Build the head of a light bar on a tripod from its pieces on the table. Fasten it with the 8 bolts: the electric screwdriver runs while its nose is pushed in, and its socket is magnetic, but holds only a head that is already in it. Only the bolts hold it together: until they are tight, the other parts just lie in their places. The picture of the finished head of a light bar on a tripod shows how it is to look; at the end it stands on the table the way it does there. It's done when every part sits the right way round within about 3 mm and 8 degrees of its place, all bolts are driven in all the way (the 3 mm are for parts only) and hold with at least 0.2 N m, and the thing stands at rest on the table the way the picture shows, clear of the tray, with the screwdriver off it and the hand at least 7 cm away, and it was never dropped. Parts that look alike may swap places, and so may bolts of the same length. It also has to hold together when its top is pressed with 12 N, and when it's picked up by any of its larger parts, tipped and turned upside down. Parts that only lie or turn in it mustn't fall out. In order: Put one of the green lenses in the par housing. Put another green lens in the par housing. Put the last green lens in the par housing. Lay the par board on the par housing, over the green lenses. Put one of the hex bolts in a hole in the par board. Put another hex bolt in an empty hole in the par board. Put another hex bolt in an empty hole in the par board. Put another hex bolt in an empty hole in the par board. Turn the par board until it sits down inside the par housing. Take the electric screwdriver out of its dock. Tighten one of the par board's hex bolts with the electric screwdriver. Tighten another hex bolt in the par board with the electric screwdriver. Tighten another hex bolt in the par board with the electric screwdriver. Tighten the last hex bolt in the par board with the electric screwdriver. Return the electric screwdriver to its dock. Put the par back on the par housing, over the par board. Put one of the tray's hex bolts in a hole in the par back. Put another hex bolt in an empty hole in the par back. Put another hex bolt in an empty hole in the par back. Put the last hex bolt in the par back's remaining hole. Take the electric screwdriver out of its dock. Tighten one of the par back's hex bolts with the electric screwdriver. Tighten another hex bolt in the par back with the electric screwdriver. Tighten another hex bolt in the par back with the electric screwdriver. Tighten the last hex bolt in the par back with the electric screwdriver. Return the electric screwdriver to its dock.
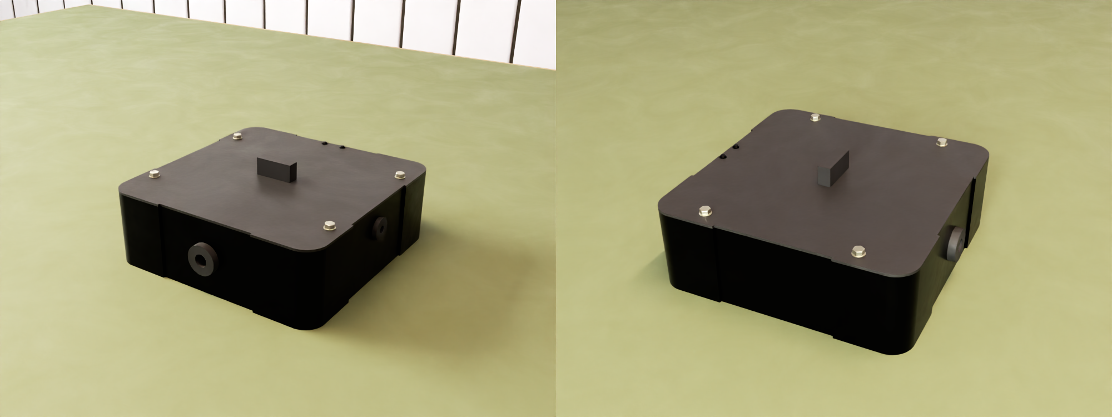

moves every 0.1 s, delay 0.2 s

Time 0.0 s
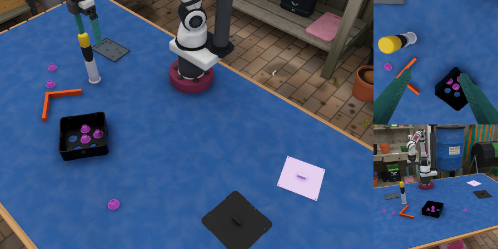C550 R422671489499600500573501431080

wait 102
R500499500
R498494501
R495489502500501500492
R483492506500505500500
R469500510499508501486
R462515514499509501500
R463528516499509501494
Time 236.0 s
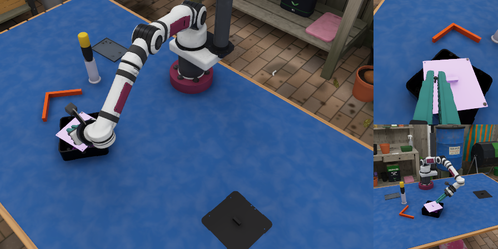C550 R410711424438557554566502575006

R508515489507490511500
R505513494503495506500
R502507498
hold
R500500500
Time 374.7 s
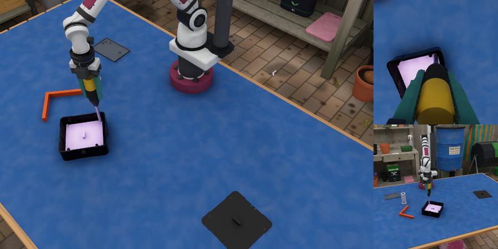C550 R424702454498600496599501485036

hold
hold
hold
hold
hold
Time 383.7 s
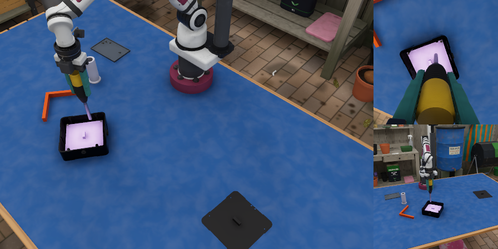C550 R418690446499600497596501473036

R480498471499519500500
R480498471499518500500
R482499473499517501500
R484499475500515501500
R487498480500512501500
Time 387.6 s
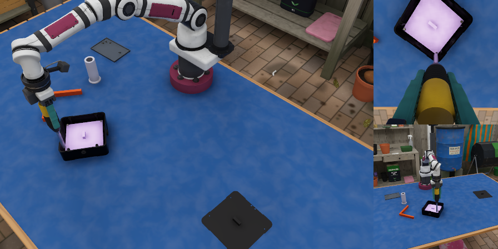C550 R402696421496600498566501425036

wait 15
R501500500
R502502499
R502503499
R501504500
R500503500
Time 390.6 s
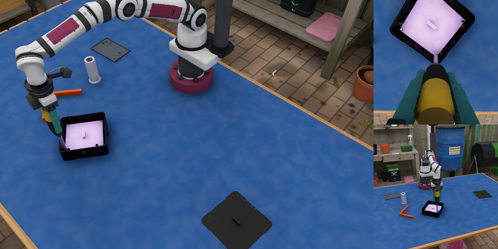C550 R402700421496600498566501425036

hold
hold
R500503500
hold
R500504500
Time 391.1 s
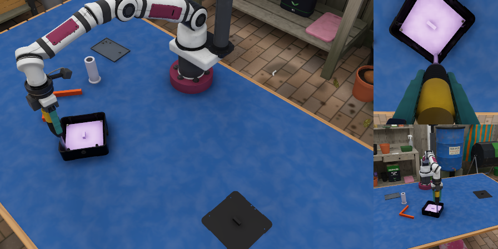C550 R402701421496600498566501425036

hold
hold
hold
R500504500
hold
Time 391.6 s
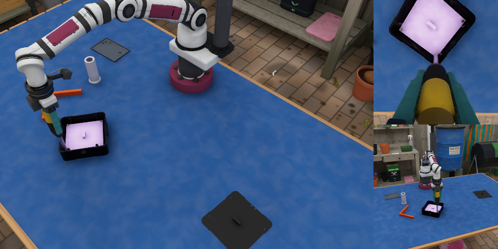C550 R402701421496600498566501425036

R501504500
hold
hold
R500504500
hold
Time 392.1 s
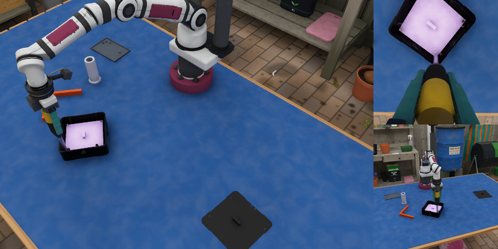C550 R402702421496600498566501425036

hold
hold
hold
hold
hold
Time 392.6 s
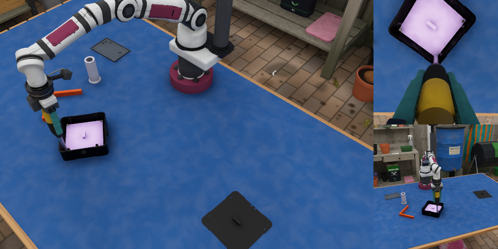C550 R402702421496600498566501425036

hold
R500504500
hold
hold
hold
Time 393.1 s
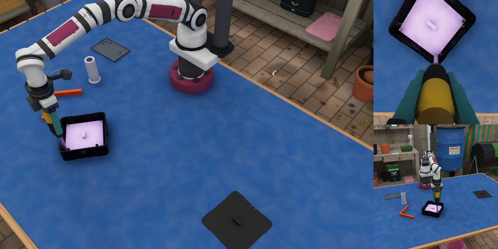C550 R402702421496600498566501425036

hold
R500504500
hold
hold
R500506500
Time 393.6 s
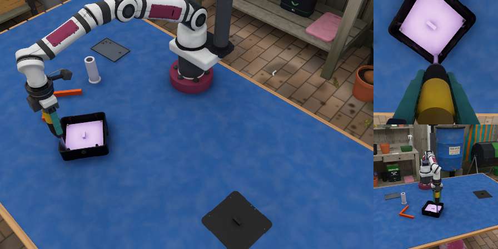C550 R402702421496600498566501425036

R501504500
hold
hold
hold
hold
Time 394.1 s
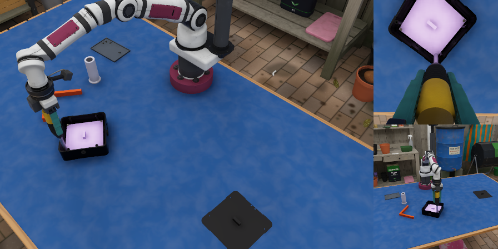C550 R402702421496600498567502425036

R500504500
hold
hold
hold
hold
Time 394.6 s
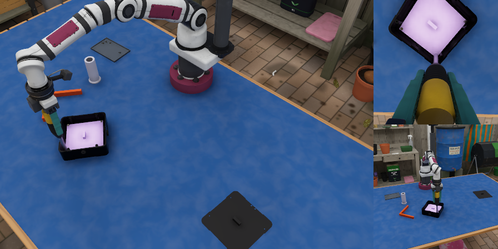C550 R402702421496600498567501426036

hold
hold
R501504500
hold
hold
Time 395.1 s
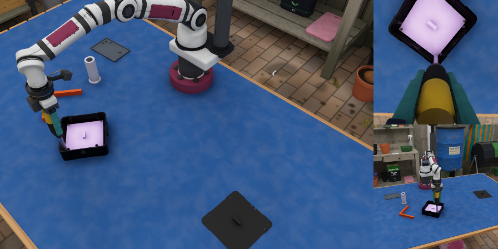C550 R402702421496600498566501425036

hold
hold
hold
hold
hold
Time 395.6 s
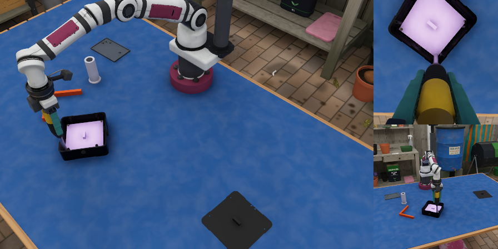C550 R402703421496600498566501425036

hold
hold
hold
hold
hold
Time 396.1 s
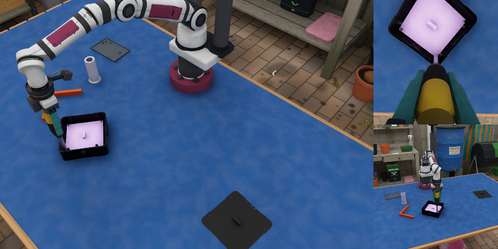C550 R402703421496600498566501425036

hold
hold
hold
hold
hold
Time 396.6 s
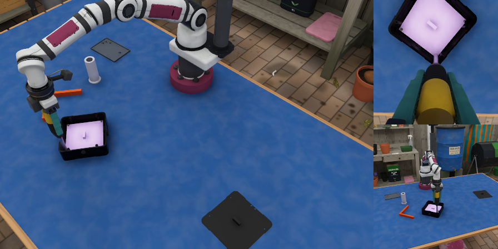C550 R402703421496600498566501425036

hold
hold
hold
hold
hold
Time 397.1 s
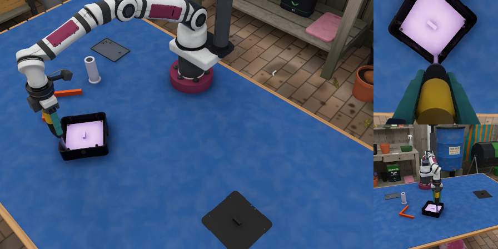C550 R402703421496600498566501425036

hold
hold
hold
R501502499
R501500499
R501499499500498499500
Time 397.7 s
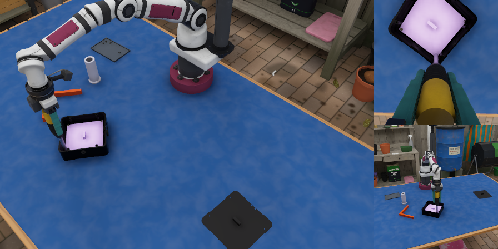C550 R402703421496600498566501425036

R501498500499495499500
R500498500499495499500
R500498499
R500497499
R502497499
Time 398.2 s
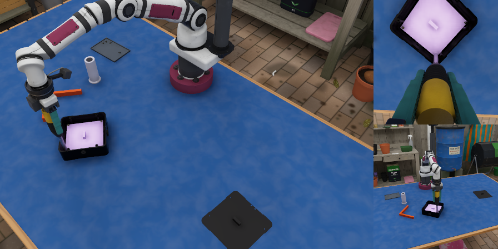C550 R402702421496600498570501429036

R502497501
R501497502
R500497502
R498498501501500500500
hold
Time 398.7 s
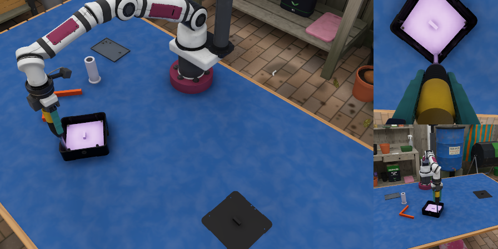C550 R402701421497600497570500429036

R499498498
R501498498
hold
R501499500
R500498501
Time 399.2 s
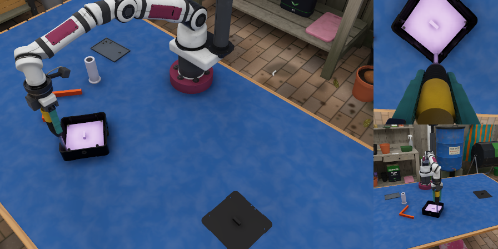C550 R402701420497600498570501429036

R499498501
hold
hold
hold
hold
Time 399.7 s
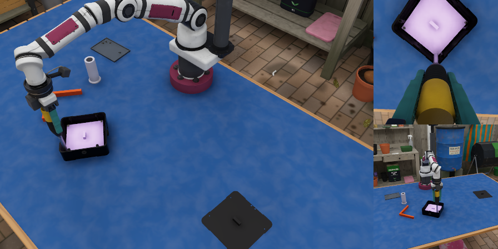C550 R402700421497600498570501429036

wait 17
R500496500
R500489500
R503481500500499500500
R509475501500497500500
R517476502500493500500
R528484503500487500500
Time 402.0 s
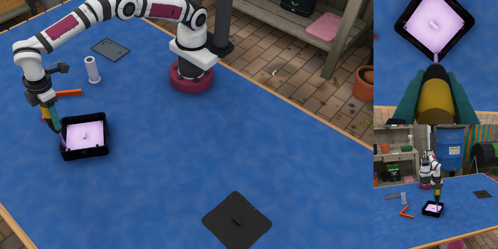C550 R402695421496600498571501430036

R537491505500484500500
R542494506500483500500
R540495507500483499500
R535497507501485499500
R528499507501488499500
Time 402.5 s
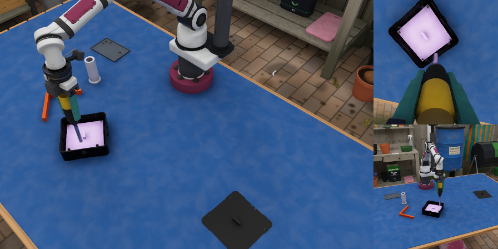C550 R418689423496600496586502448036

R521500506501491499500
R513500504500494499500
R507499502
R502499501500499500500
R500499500
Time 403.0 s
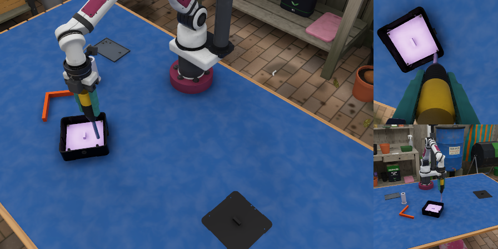C550 R429689426497600496593501464036

hold
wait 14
R500502500
R501507499
R502512499
R502516499
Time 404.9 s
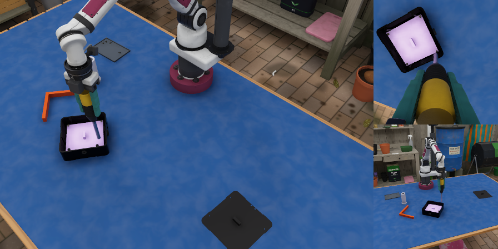C550 R429690426497600496593501464036

R501516499
R500512499
R500507500
hold
hold
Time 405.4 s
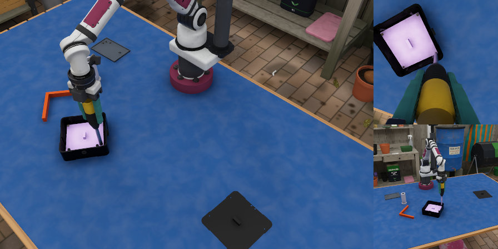C550 R430697425497600496593501464036

hold
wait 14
R500501500
R500504501
R500505501
R500505501
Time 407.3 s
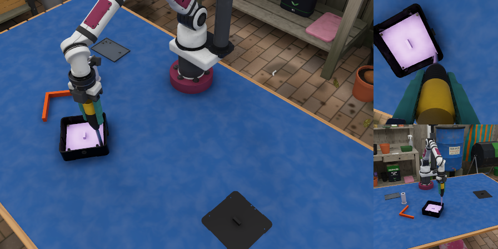C550 R430698425497600496593501464036

R500505500
R500505500
R500504500
hold
R500503500
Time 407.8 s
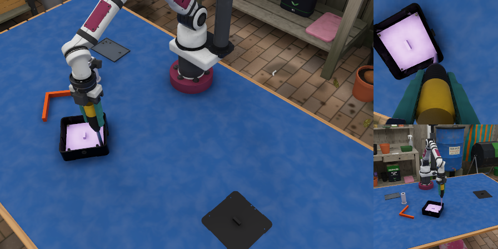C550 R430701425497600496593501464036

R500504500
hold
R500504501
R500504501
R500504501
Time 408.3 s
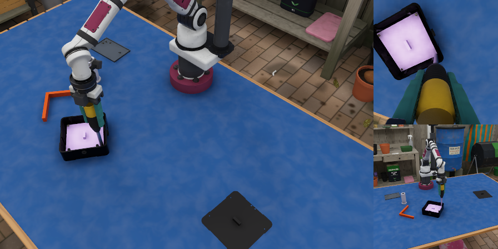C550 R430701425497600496593501464036

R500504501501500500500
hold
R499504501
hold
R500505501
hold
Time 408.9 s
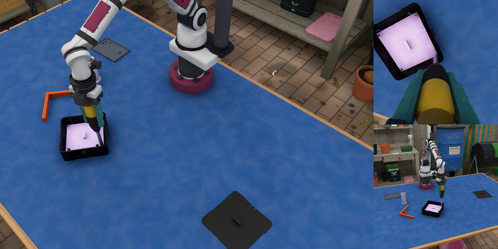C550 R430701425498600496593500464036

hold
hold
R500504501
hold
R500505501
hold
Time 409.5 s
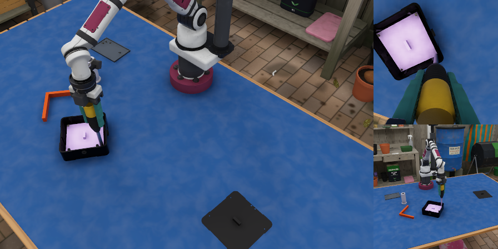C550 R430701425498600496593501464036

hold
hold
R500504501
hold
hold
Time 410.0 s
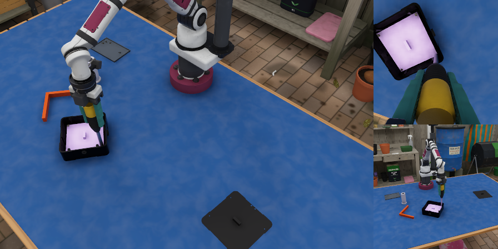C550 R430701425498600496593501464036

R500505501
hold
hold
hold
R500504501
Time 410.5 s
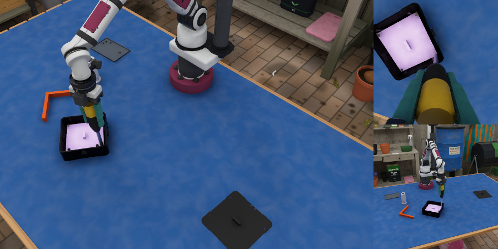C550 R430701425498600496593501464036

hold
hold
R500505501
hold
hold
R500504501
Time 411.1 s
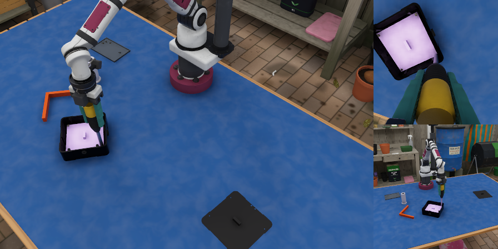C550 R430701425498600496593501464036

hold
hold
R500505501
hold
hold
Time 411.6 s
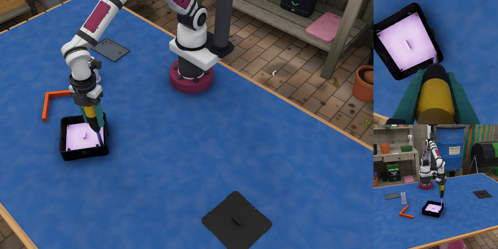C550 R430701425498600496593501464036

hold
hold
hold
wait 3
R500504501
R500501501
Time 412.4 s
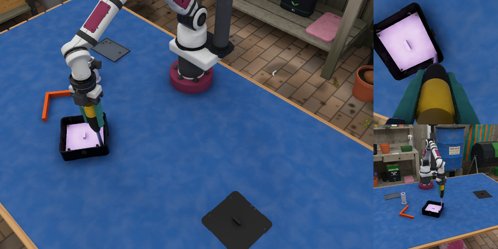C550 R430701425498600496593501464036

R499499501
R499499501
R499500501
R499500502
hold
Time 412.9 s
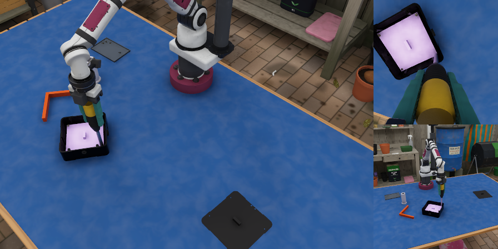C550 R430700425498600496593500464036

R500501501
R501501501
R501501503
hold
R499501502
